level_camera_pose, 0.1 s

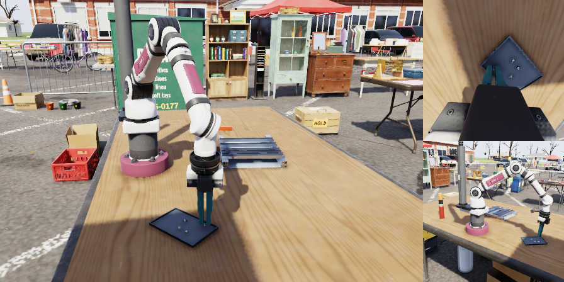R -17 425 668, -1 100 6, -100 -1 1, 6. Camera 455, 0 32 95, 100 0 0
R496606417499600506400499501006

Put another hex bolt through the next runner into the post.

R496606417503597526401499516000
